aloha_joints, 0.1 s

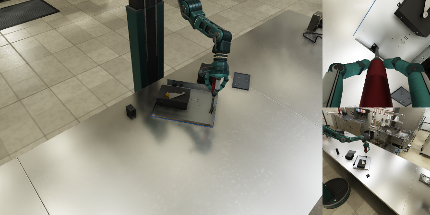R joints 16 45 47 -24 -59 -140, 638 -197 162, 1 0 -100, -66 75 -1, 28, tips 0 -22 152, 21 12 151, -19 11 152. Torso joints 762. Base. Camera 1154 -1002 932, -54 48 -69, 67 74 0
[0.275, 0.780, 0.827, -0.423, -1.022, -2.452, 0.19, 0.000, -0.022, 0.152, 0.021, 0.012, 0.151, -0.019, 0.011, 0.152, 0.762, 0.000, 0.000, 0.000]

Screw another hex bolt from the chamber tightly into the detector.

[0.271, 0.770, 0.852, -0.421, -1.036, -2.454, 0.09, 0.001, 0.005, 0.137, -0.004, -0.015, 0.131, 0.005, -0.011, 0.134, 0.762, 0.000, 0.000, 0.000]
